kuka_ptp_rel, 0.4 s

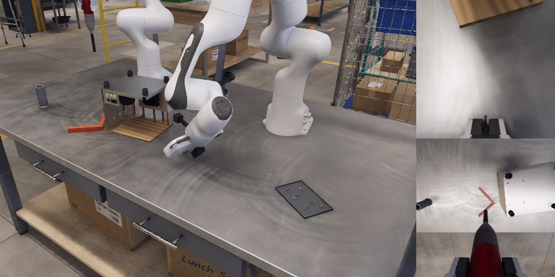R joints 41 -35 -21 132 -12 81 26, 431 -264 1210, 0 0 -100, 0 100 0, 34. L joints 2 27 16 141 76 34 23, 441 161 777, -13 -63 -77, -98 20 0, 7. Camera 1266 853 1408, -71 -51 -48, -58 81 0

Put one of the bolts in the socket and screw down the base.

R: GRIP(0.3)
L: PTP_REL {A1 0.01, A2 -0.48, A3 0.00, A4 0.22, A5 -0.20, A6 0.15, A7 0.35}
L: GRIP(21.1)
